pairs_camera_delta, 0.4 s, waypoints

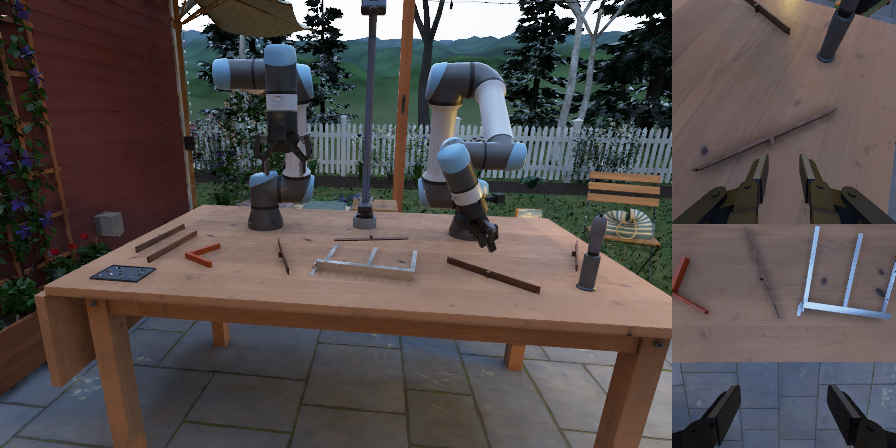R -135 -138 979, 0 96 28, 99 4 -11, 85. L 424 51 1064, 46 80 39, 30 27 -92, 33. Camera 470, 1 -96 -28

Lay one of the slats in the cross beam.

R: position x=+0 y=+0 z=+0 | L: position x=+16 y=+55 z=+41 rotation rx=+3.1 ry=-20.8 rz=-11.7 grip=-3
